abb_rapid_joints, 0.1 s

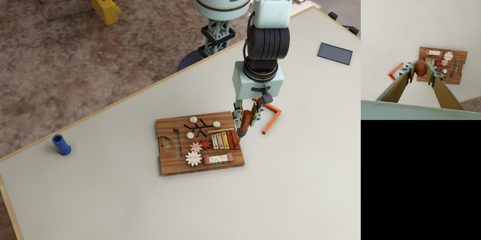R joints 33 51 97 -1 32 -6, 715 -451 219, 0 -1 -100, -46 -89 0, 33. Torso joints 295. Base. Camera 1098 -937 1103, -47 29 -83, 54 84 -1
MoveAbsJ [33.2,51.4,96.9,-0.8,31.8,-5.7], vmax, fine, tool0;
g_MoveTo 33.1;
Set_torso [295.0];
Set_base [0.0,0.0,0.0];

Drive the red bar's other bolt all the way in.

MoveAbsJ [33.3,51.2,97.1,-0.7,31.9,-5.8], vmax, fine, tool0;
g_MoveTo 0.0;
